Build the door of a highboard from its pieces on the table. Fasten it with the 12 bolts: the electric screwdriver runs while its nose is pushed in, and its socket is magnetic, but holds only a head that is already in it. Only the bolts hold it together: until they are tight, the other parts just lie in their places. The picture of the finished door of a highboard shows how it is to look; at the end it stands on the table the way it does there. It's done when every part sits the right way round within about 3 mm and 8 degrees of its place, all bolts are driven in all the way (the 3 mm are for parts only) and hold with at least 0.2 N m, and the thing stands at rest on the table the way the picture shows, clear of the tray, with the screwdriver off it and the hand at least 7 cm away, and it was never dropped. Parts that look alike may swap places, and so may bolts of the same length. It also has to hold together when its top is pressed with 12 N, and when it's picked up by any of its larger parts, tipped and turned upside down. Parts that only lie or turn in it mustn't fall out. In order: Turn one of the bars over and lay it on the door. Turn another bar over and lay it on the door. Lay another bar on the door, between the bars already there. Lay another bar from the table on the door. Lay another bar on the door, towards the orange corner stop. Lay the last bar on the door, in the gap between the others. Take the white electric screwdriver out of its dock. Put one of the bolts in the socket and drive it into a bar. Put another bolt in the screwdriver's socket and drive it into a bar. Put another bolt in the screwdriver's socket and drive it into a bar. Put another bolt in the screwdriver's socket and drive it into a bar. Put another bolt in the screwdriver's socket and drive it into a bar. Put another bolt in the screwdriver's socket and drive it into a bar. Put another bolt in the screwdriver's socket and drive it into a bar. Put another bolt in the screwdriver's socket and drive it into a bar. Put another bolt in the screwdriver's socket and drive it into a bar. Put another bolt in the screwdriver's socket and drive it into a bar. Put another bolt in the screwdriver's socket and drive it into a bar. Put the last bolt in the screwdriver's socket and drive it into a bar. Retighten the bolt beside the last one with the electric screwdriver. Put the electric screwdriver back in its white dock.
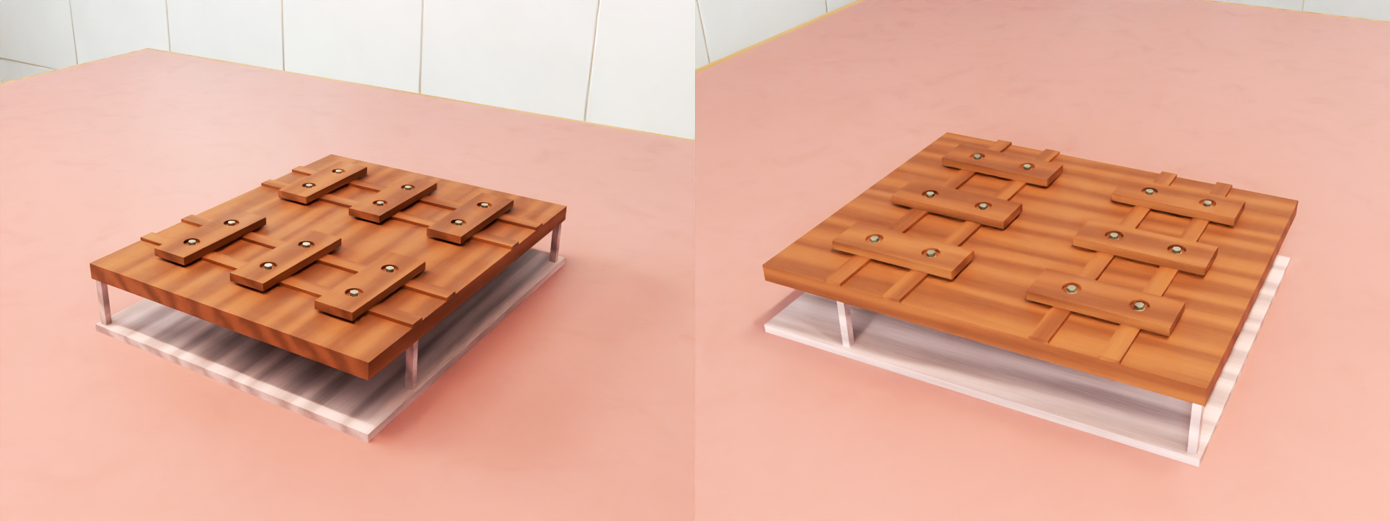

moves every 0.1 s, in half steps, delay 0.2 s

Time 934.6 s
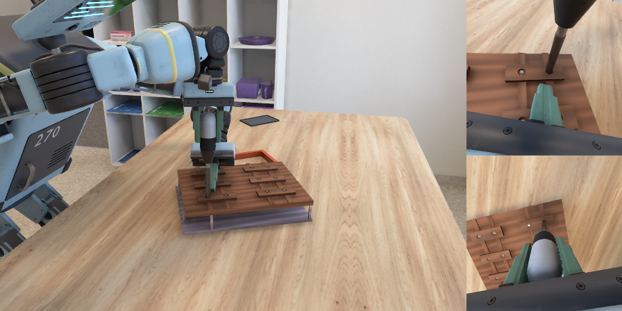C522 R483579467497599490402495479037e429535422 L484614473496557418400503506000e467577592

hold
hold
hold
hold
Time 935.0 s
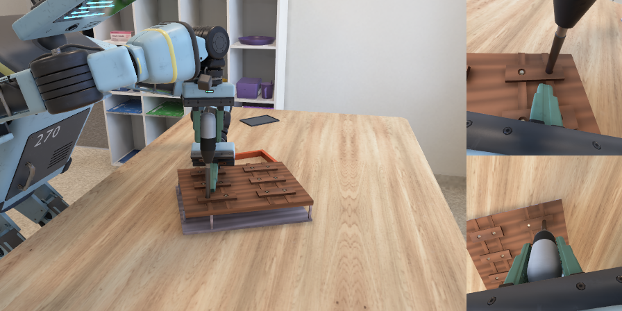C522 R483579467497599490402495479037e429535422 L484614473497557418400503506000e467577592

hold
hold
hold
hold
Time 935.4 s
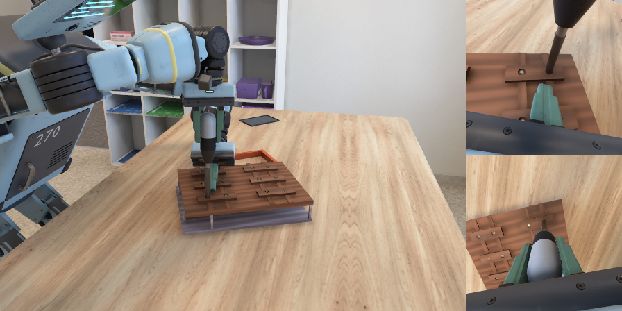C522 R483579467497599490402495479037e429535422 L484614473497557418400503506000e467577592

hold
hold
hold
hold
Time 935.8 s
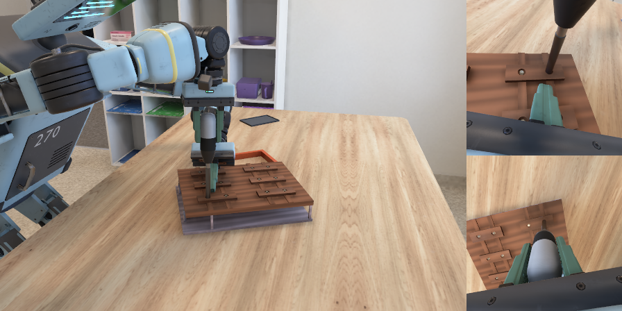C522 R483579467497599490402495479037e429535422 L484614473497557418400503506000e467577592

hold
hold
hold
hold
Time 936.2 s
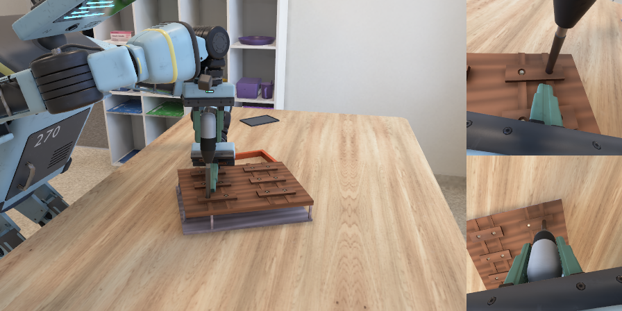C522 R483579467497599490402495479037e429535422 L484614473497557418400503506000e467577592

hold
hold
R529502507
R527502507
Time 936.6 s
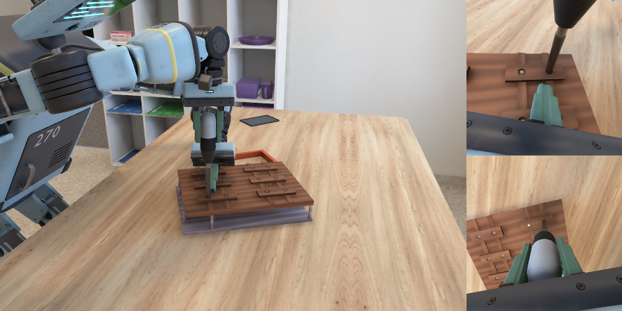C522 R483579467497599490402495479037e429535422 L484614473497557418400503506000e467577592

R527502505503502510500
R525502506
R525500506503504510500
R523500506503504508500
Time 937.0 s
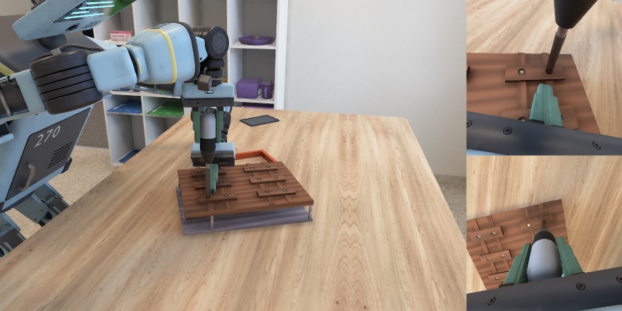C522 R483579467498600490402496478037e429535421 L484614473497557418400503506000e467577592

R523498506
R523498506503502508500
R521496506
R521496506505502508500
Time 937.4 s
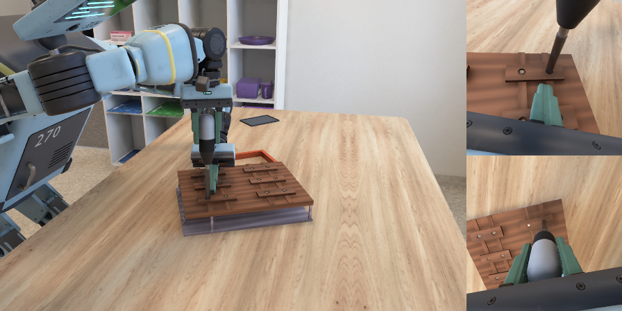C522 R483580467499600490402497479037e428536420 L484615473496558418400503506000e467577592

R521496504505502508500
R521496504
hold
hold
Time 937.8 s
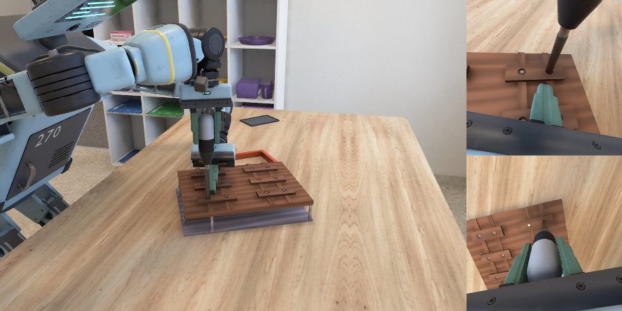C522 R482580467500600491402498479037e428535419 L484615473496558418400503507000e467577592

hold
hold
hold
hold
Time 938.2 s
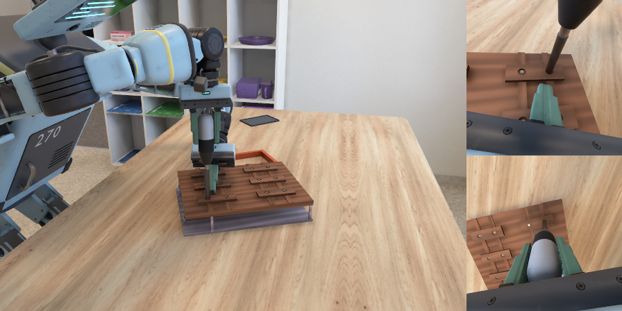C522 R482580467501600491402499479037e428536419 L484615473496558418400503507000e467577592

hold
hold
R521496504503502508500
R517496504
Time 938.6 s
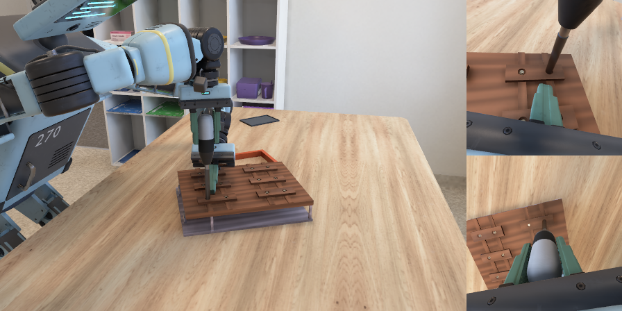C522 R482580467501600491402499479037e428536419 L484615473496558418400503507000e467577592

R515496505505502506500
R512496503504502504500
R510496503504502502500
R508496501506500501500
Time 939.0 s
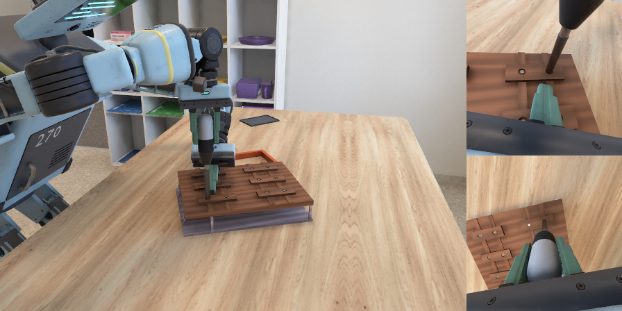C522 R482580467502600491402500479037e427535418 L484615473496558418400502507000e467577592

R506496501506500501500
R504496502506500499500
R504496502
hold
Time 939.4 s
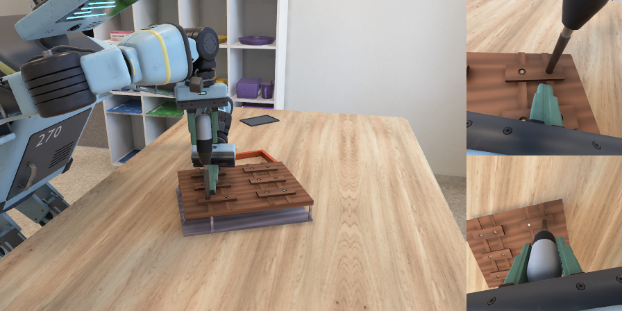C522 R481580467505600491402503478037e426535416 L484615473496557418400502507000e467577592

hold
hold
hold
hold
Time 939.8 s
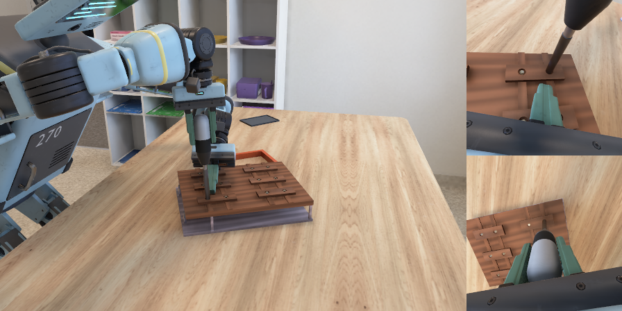C522 R480580466506599492402504478037e426535415 L484615473496557418400502507000e467577592

hold
hold
R510496503505502506500
hold
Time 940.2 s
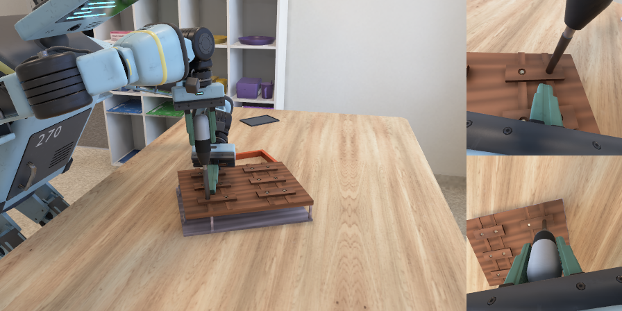C522 R480580466506599492403504478037e426535415 L484615473496557418400502507000e467577592

hold
hold
R508496503504500504500
R504496502504500502500
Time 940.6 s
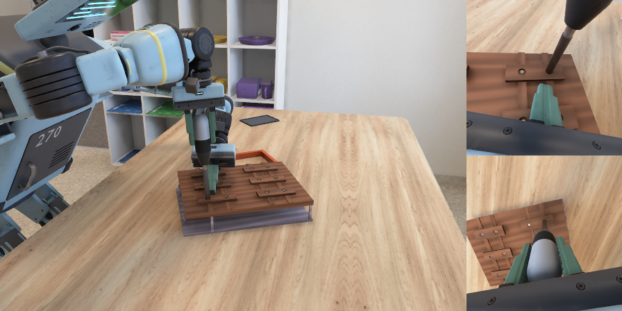C522 R480580466506599492402504479037e426535415 L484615473496557418400502507000e467577592

R502496502
R502496502504500500500
R502496502
R500498500504500500500
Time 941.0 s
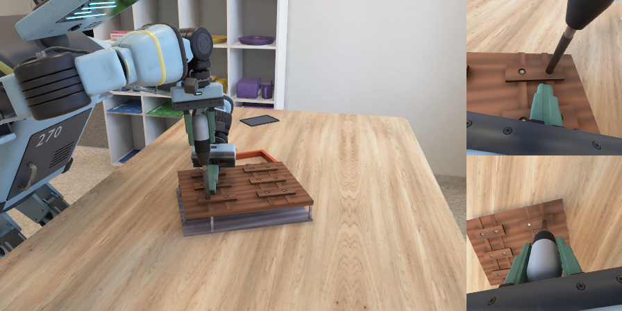C522 R480580466508599492403506479037e425535413 L484615473495557418400502507000e467577592

R500498500504500500500
R500498502504500500500
hold
R502498502504498502490
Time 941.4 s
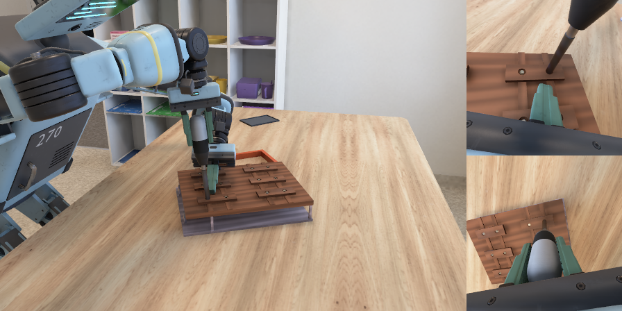C522 R479580466510599493403508479036e424535412 L484615473495557418400502507000e467577592

R502498502504498504490
R502498504504500504490
R502498504504500502490
hold
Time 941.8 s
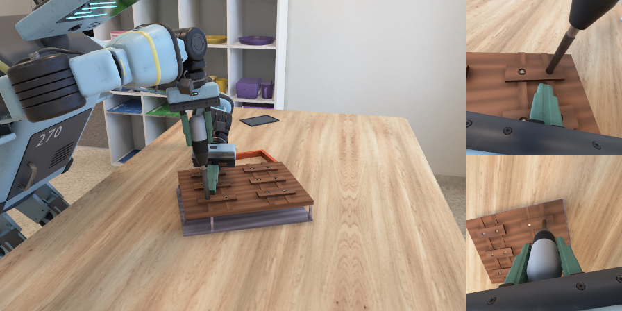C522 R479580466510599493403509478036e424535412 L484615473495557418400502507000e467577592

R502498504504498502490
R502498504504500502490
R502498502504500502490
hold
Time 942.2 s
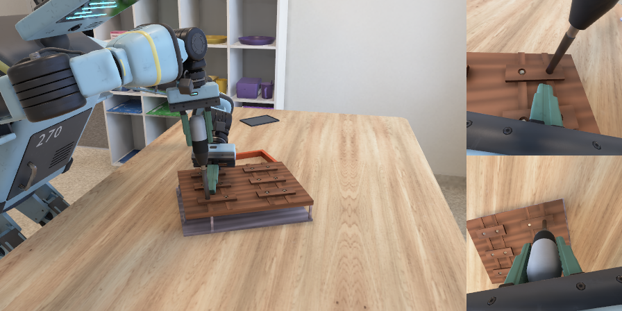C522 R479580466511599493403509478036e424535412 L484615473495557418400502507000e467577592

hold
hold
hold
hold
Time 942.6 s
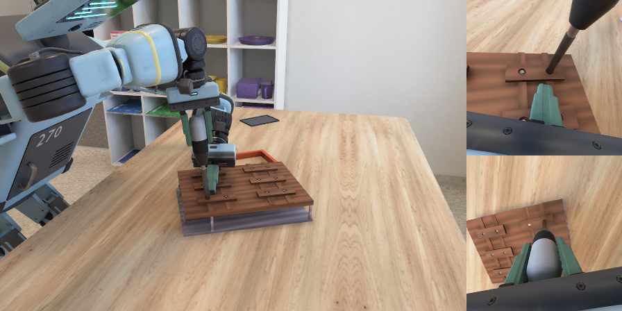C522 R479580466511599493403509479036e424535411 L484615473495557418400502507000e467577592

hold
hold
R502498502504500504490
R504498502504500504490
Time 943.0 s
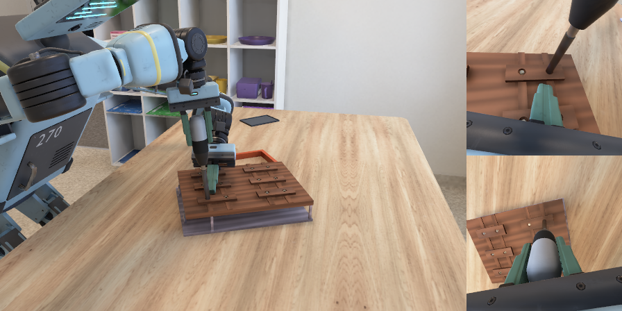C522 R479580466511599493403509479036e424535411 L484615473495557418400502507000e467577592

R502498500504498504490
R502498500504498502490
hold
R504498500
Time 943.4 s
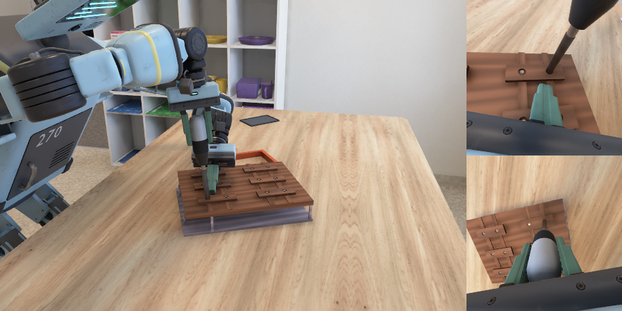C522 R479580466511599493403509478035e424535411 L484615473495557418400502507000e467577592

R504498500504500504500
R504502500
R504500500
hold
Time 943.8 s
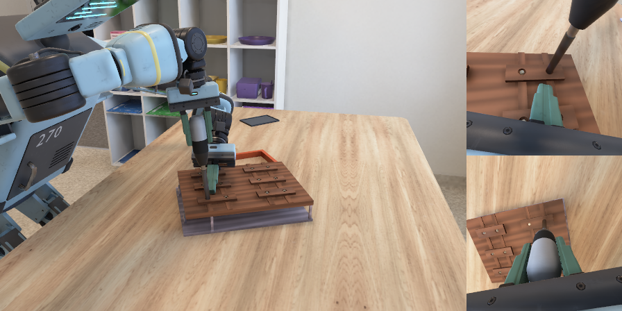C522 R479580466511599494403509478036e424535411 L484615473495557418400502507000e467577592

hold
hold
hold
hold
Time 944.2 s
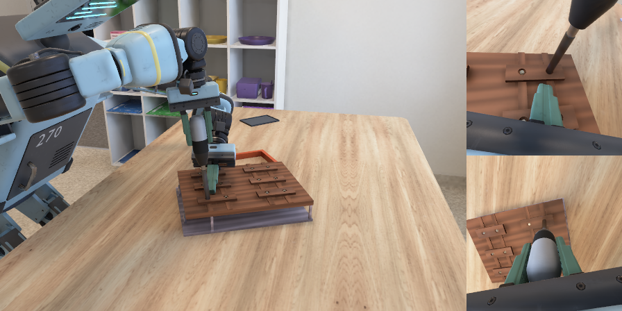C522 R479580466510599494403509478036e424536411 L484615473495557418400502507000e467577592

hold
hold
hold
hold
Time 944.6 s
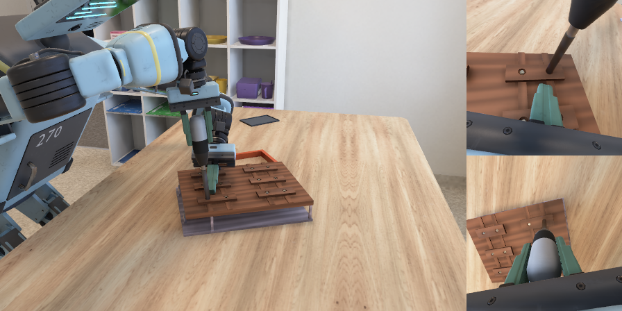C522 R479580466510599494403509478036e424536411 L484615473495557418400502507000e467577592

hold
hold
hold
R502500500504500504500
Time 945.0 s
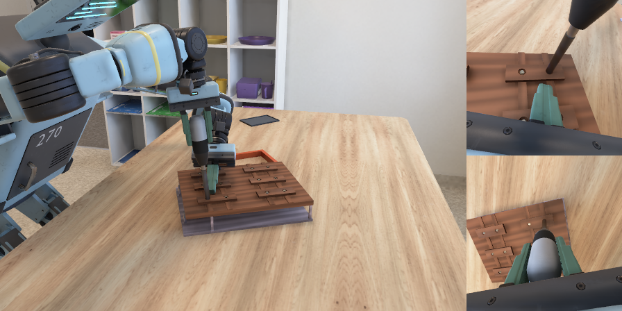C522 R479580466510599494403509478036e424536411 L484615473495557418400502507000e467577592

hold
hold
hold
hold
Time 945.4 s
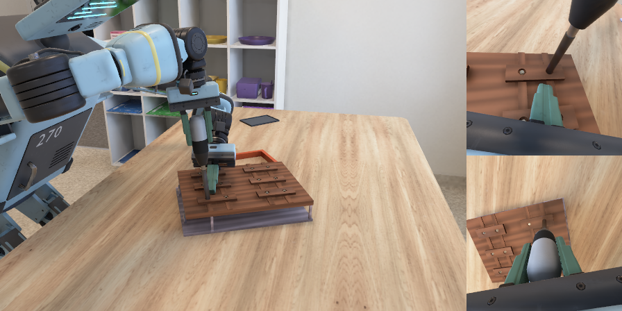C522 R479580466510599494403509478036e424536411 L484615473495557418400502507000e467577592

hold
hold
hold
hold
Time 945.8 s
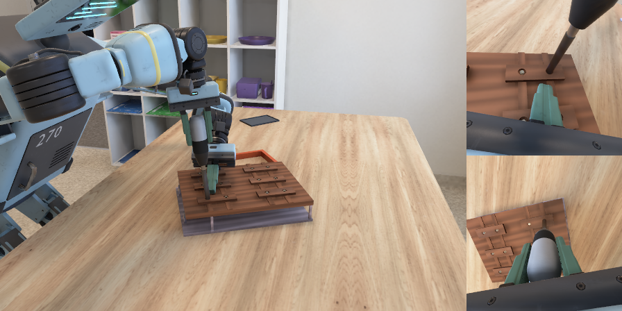C522 R479580466510599494403509478036e424536411 L484615473495557418400502507000e467577592

hold
hold
hold
R504502500502500502500
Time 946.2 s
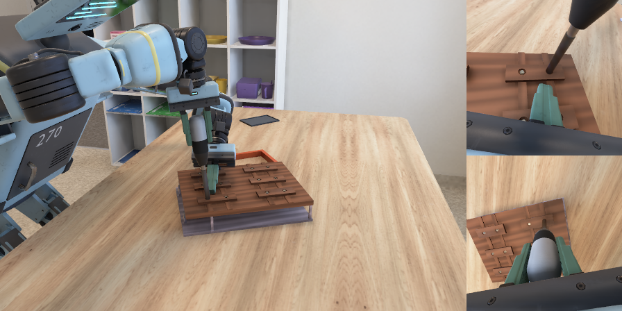C522 R479580466511599494403509478036e423536411 L484615473495557418400502507000e467577592

R504500500
hold
hold
hold
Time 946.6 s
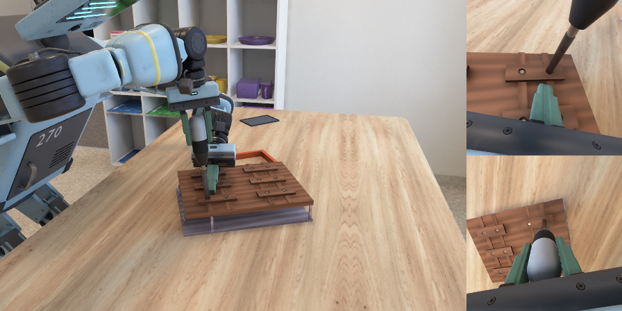C522 R479580466510599494403509479036e424535411 L484615473495557418400502507000e467577592

hold
hold
R506500499504500504500
R508500497
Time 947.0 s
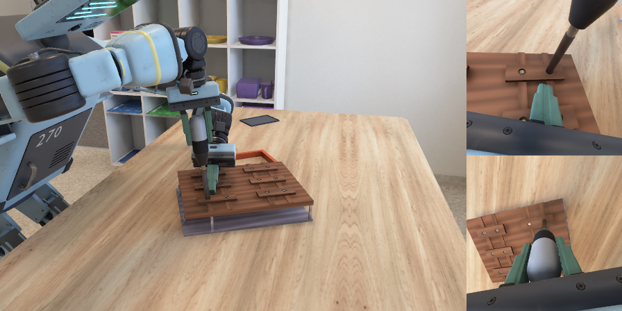C522 R479580466510599494403509478036e424535411 L484615473495557418400502507000e467577592

R512500497507500505500
R514500495507500507500
R516500494
R518500494507500507500
